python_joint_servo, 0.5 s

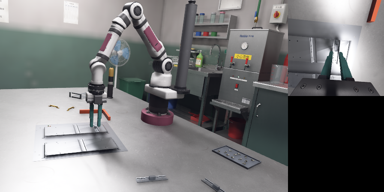R joints -3 37 117 -8 30 -85, 352 17 30, -1 0 -100, -98 18 1, 20. Camera 711 862 376, -57 -79 -22, -82 56 10
arm.servo_j([-0.050, 0.645, 2.046, -0.133, 0.523, -1.477])
arm.gripper.move(0.020)

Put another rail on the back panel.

arm.servo_j([-0.115, 0.562, 2.041, -0.169, 0.627, -1.513])
